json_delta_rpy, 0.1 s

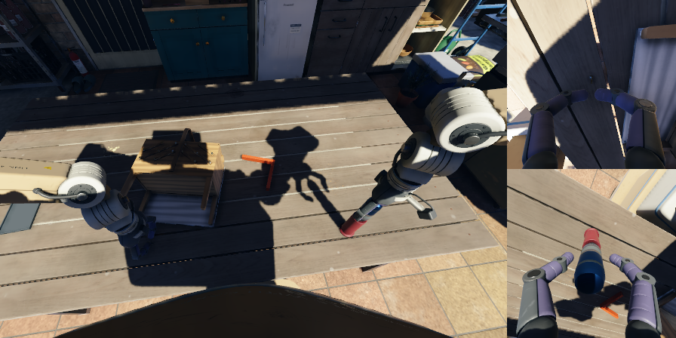R 320 -306 161, 0 0 -100, -50 87 0, 56, tips 0 -36 146, 0 36 147. L 277 314 28, 0 0 -100, 99 -11 0, 8, tips 0 13 130, 0 -12 130. Base. Head 0 55. Camera 90 0 682, 57 0 -82, 0 -100 0

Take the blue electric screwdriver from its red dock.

{"right": {"grip": 0.41, "thumb": {"thumb_x": 0.0, "thumb_y": 1.0, "thumb_z": -1.0}}}
